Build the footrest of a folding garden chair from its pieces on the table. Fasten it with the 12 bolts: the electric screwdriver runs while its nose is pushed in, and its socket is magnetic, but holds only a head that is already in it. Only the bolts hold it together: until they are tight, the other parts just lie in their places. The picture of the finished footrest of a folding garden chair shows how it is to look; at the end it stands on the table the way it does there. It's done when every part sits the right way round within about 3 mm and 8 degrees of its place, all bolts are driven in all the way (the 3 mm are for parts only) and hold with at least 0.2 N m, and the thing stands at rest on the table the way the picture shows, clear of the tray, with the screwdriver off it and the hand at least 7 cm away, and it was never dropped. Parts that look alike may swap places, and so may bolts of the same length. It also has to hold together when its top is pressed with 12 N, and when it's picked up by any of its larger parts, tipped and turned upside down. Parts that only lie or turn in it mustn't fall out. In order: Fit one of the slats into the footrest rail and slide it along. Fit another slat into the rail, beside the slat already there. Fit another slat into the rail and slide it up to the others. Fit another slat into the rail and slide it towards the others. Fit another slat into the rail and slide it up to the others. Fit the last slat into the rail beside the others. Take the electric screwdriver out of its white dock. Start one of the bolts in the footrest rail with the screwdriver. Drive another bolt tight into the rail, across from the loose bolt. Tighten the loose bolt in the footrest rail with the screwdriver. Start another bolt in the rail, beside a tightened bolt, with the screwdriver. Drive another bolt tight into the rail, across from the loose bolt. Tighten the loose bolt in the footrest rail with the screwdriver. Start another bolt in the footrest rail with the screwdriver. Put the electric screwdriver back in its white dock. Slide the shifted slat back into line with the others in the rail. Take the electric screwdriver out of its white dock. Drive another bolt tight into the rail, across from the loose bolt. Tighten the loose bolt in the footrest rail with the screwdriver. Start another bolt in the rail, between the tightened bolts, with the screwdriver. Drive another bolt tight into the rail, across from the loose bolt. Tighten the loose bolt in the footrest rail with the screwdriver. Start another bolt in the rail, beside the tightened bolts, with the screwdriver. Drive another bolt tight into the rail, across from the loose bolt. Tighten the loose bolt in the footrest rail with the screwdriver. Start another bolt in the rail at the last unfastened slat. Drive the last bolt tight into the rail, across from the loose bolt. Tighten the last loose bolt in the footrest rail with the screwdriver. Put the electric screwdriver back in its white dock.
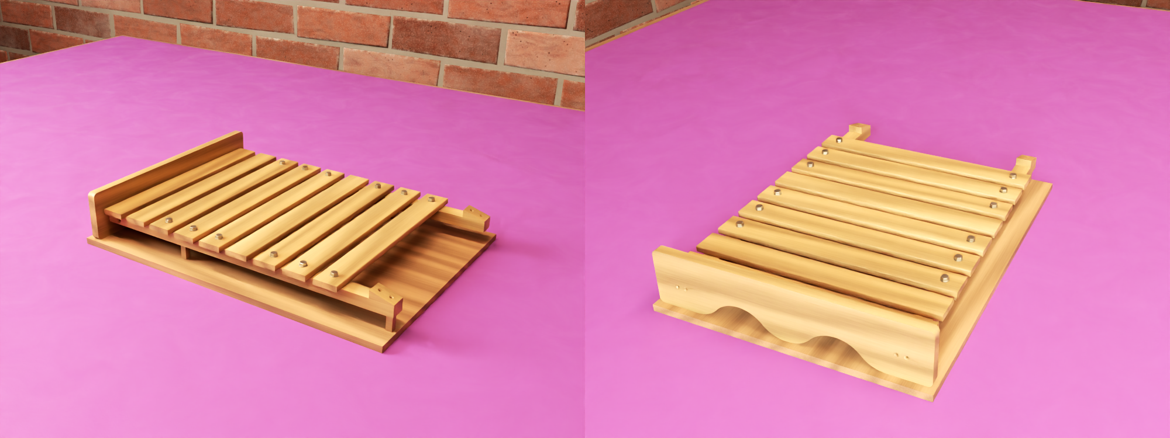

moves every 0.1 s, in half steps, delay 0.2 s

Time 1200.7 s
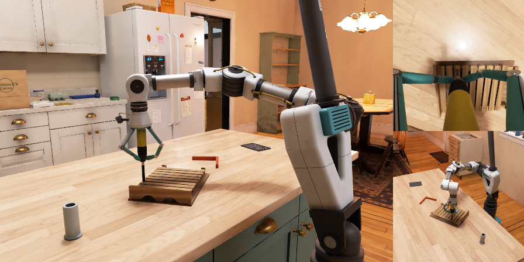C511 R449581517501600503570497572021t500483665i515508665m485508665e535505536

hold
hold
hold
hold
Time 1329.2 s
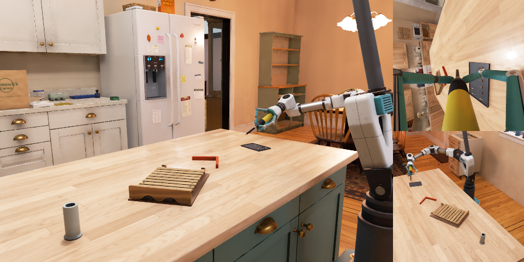C511 R582581686422549461560576476020t500483666i514508666m486508665e715536666

B500509500
B500519501
B500529501
B500538501
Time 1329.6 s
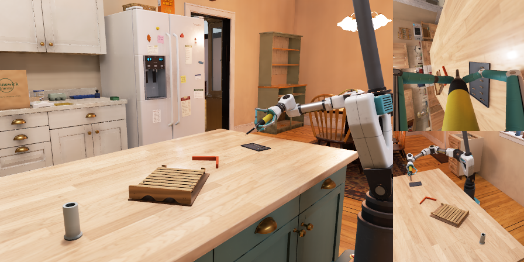C511 R580582685422548460560576475020t500483666i514508666m486508665e712536664

B500545501
B500552502
B500557502
B500561502
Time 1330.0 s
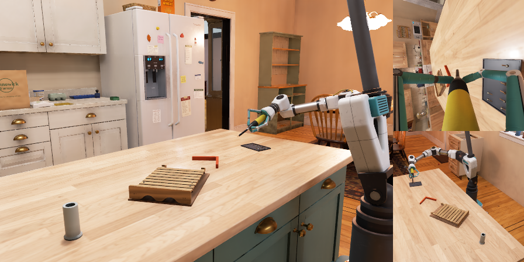C511 R564581669423549460560576476020t500483666i514508666m486508665e697536650

B500564502
B500568503
B500571503
R496494493 B500572502
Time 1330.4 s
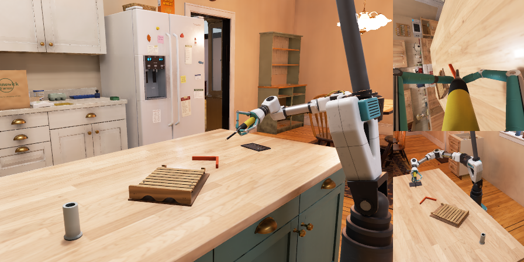C511 R548581653422549460560576476020t500483666i514508666m486508665e683536636

B500570502
B500566503
B500561503
B500555502
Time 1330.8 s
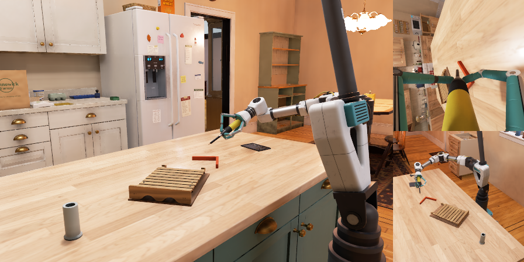C511 R521581626423550459561576477020t500483666i514508666m486508665e655536609

B500549501
B500543501
B500536501
B500527501
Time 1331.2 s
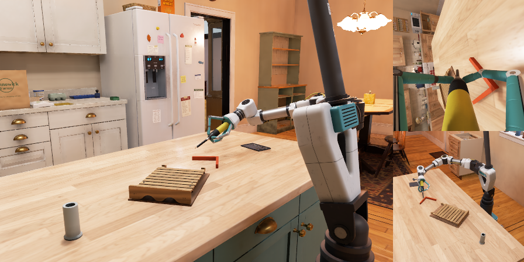C511 R507581611423549459561576477020t500483666i514508666m486508665e640537594

B500518501
B500508501
hold
hold
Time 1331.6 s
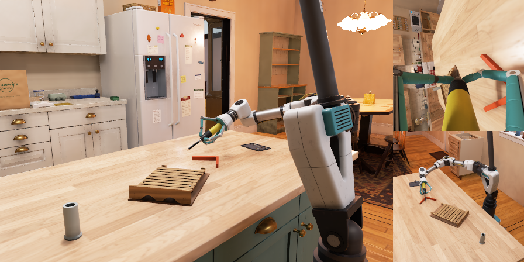C511 R499581604423549459561576478020t500483666i514508666m486508665e634537588

hold
hold
hold
hold
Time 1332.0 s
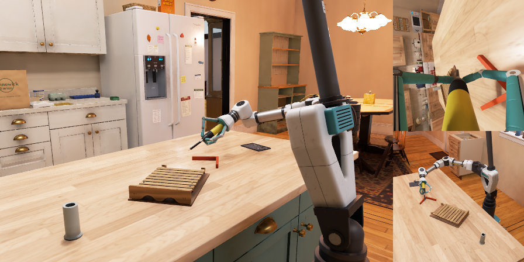C511 R502582606423548459560576477020t500483666i514508666m486508665e634537588

hold
hold
hold
hold
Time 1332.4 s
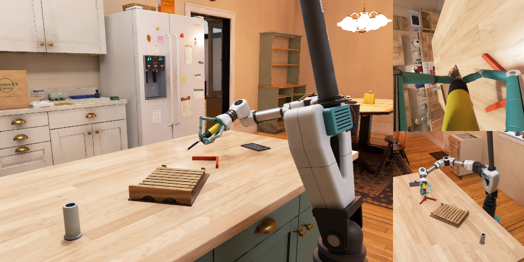C511 R499581603423549459561576478020t500483666i514508666m486508665e633536588

hold
hold
R495494491 B500500500
hold
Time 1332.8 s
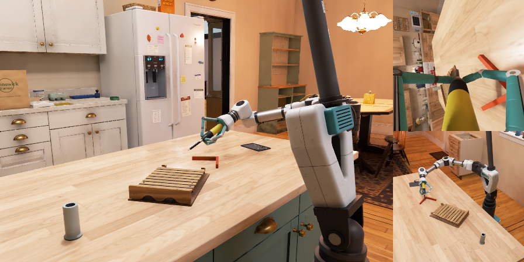C511 R501582606423549459561576477020t500483666i514508666m486508665e634537588

hold
hold
hold
hold
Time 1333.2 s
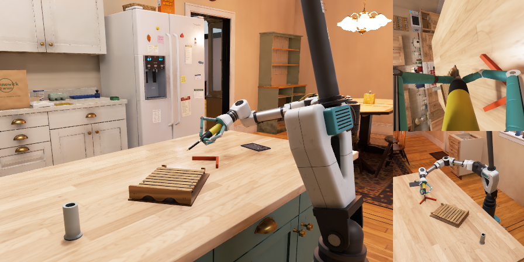C511 R500581605423549459561576477020t500483666i514508666m486508665e634537588

hold
hold
hold
hold
